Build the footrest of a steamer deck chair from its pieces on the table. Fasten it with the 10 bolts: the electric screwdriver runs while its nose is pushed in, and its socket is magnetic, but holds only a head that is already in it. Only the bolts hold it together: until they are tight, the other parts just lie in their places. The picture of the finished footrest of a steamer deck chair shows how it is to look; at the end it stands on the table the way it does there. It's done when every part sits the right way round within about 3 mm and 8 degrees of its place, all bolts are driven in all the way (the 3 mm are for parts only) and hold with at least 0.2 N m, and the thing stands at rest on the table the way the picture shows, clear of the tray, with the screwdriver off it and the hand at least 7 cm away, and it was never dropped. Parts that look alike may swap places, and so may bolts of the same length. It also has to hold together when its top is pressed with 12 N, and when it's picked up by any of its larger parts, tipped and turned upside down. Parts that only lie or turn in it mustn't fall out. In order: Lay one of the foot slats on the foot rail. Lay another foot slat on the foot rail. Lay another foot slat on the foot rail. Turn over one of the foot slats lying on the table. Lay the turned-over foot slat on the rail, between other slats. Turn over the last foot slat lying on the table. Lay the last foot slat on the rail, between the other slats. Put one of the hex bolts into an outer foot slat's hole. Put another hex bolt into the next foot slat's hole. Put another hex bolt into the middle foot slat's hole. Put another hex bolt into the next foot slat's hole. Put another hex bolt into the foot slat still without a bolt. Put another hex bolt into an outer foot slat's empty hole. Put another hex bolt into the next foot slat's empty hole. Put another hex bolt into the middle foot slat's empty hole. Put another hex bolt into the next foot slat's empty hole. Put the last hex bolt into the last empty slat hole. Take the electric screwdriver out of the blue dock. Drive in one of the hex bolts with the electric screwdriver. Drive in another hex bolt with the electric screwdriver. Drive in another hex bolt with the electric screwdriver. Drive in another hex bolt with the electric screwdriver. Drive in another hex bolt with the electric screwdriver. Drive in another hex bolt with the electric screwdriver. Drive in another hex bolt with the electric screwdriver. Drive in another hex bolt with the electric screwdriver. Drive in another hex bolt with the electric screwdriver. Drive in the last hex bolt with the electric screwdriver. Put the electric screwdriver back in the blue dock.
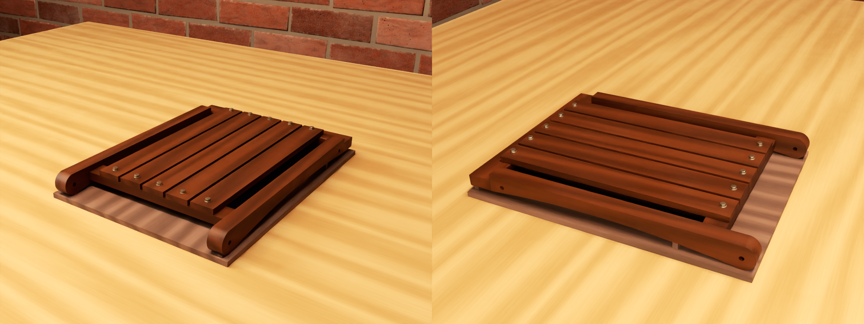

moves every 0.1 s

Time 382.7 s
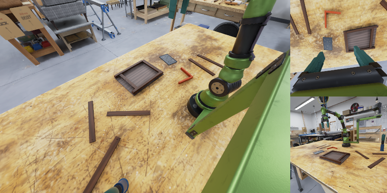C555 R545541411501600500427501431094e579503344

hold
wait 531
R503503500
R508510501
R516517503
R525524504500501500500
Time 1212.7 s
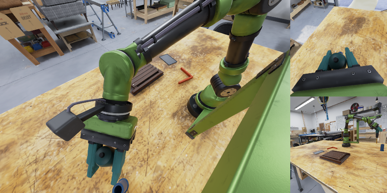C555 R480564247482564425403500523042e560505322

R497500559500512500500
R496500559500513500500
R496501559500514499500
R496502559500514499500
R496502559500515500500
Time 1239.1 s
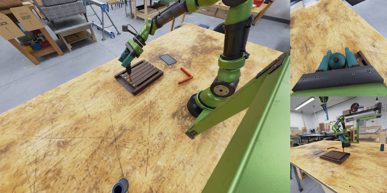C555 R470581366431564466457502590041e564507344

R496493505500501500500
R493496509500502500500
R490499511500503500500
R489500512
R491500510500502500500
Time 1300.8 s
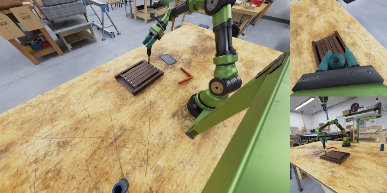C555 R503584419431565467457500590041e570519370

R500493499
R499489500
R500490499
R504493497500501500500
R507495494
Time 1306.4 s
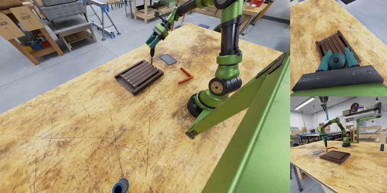C555 R509581413430564469460500592041e573514364

R501502500
R501503500
R500504500
R500505500
R500505500
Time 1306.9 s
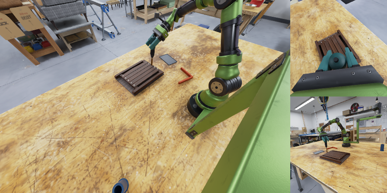C555 R509583413430564469460500592041e573514364

R500505500
R500504500
hold
hold
hold
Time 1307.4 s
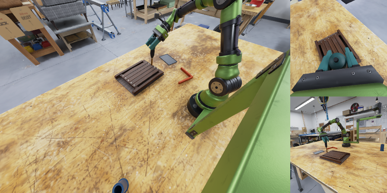C555 R509583413430564469460500592041e573514364

hold
hold
hold
hold
R501504500
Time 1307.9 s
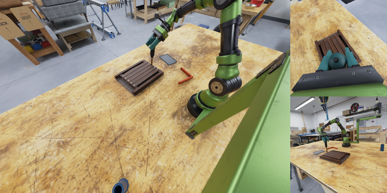C555 R509583413430564469460500592041e573514364

hold
hold
R500504500
hold
R500504500
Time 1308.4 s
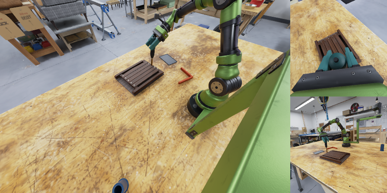C555 R509583413430564469460500592041e573514365

hold
hold
hold
hold
hold
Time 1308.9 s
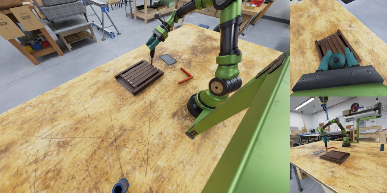C555 R509584413430564469460500592041e573514365

R500504499
hold
hold
hold
hold
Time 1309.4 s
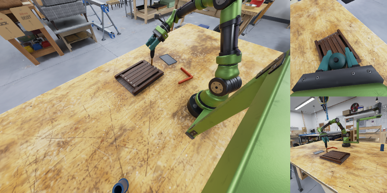C555 R509584413430564469460500592041e573514365

R500504500
hold
hold
hold
R501504500
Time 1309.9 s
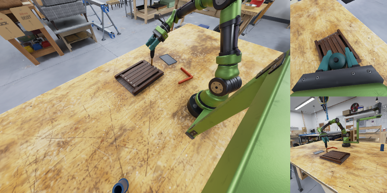C555 R509584413430564469460500592041e573514365

hold
hold
hold
hold
hold
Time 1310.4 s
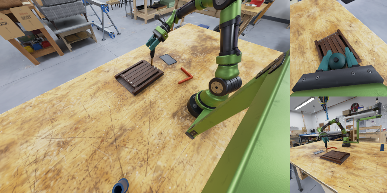C555 R509584413430564469460500592041e573514365

hold
hold
R500504499
hold
hold
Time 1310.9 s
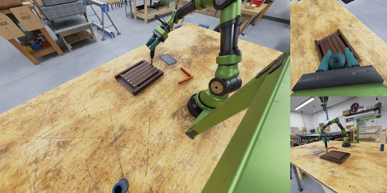C555 R509584413430564469460500592041e573514365

R501504500
hold
hold
hold
hold
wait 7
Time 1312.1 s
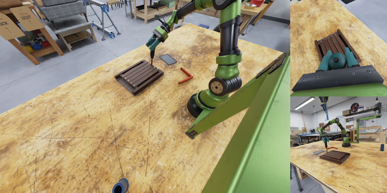C555 R509584413430564469460500592041e573514365

R500502500500499500500
R501499499500497500500
R501496499500497500500
R501495500500498500500
R500492500
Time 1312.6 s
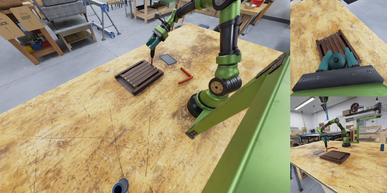C555 R509583413431564467457500590041e573515366

R500490500
R501491498
R504493496500501500500
R507496494500502500500
R510498491500503500500
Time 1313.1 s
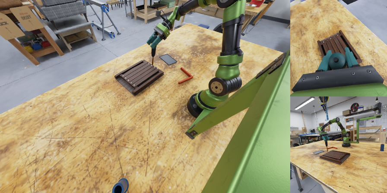C555 R511580411430564468458500591041e574513363

R511499490
R509501491
R506502494
R503502497
R502502499
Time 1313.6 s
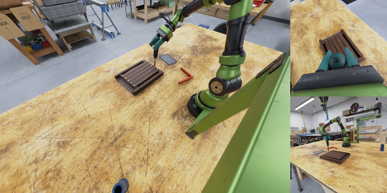C555 R514581407430564469459500591041e576510359

hold
hold
hold
hold
R500499500500501500500
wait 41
R500500500
R500501500
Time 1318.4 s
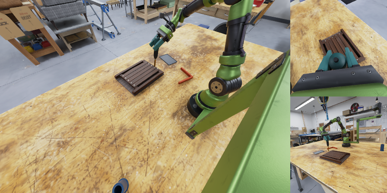C555 R514581407430564469460500592041e576510359

R501502500
R501503500
R500504501
R500505501
R500505500
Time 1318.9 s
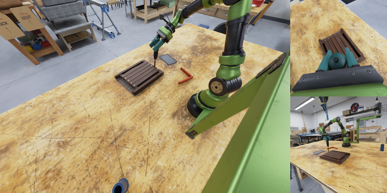C555 R514583408430564469460500592041e576510359

R500506499
hold
hold
hold
hold
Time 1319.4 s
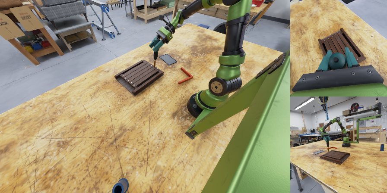C555 R514583407430564469460500592041e576510360

hold
hold
R500503500
hold
hold
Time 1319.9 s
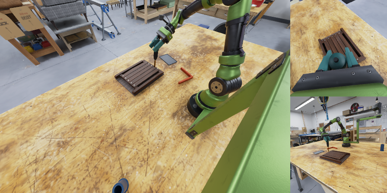C555 R514583408430564469460500592041e576510360

R501504499
hold
hold
hold
hold
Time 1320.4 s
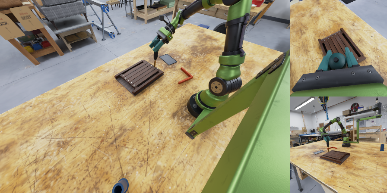C555 R515583407429564469460500592041e576510360

R500503500
hold
hold
hold
hold
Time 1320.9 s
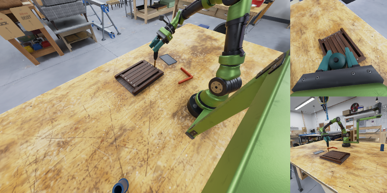C555 R514583408430564469460500592041e576510360

hold
R500504500
hold
hold
hold
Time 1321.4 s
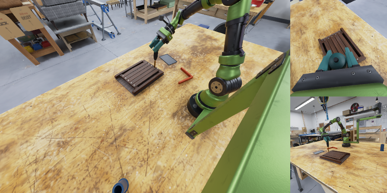C555 R514584408430564469460500592041e576511360

R500504500
hold
hold
R500503499
hold
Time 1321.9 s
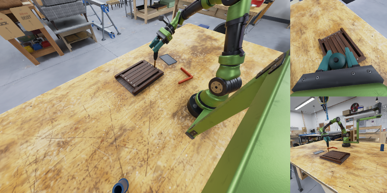C555 R514584408430564469460500592041e576511360

R500504499
hold
hold
R500503500
hold
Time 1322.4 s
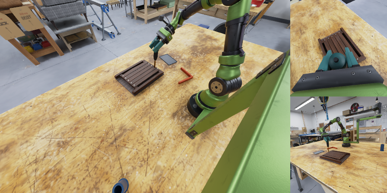C555 R514584407430564469460500592041e576511360

hold
hold
hold
R500504499
hold
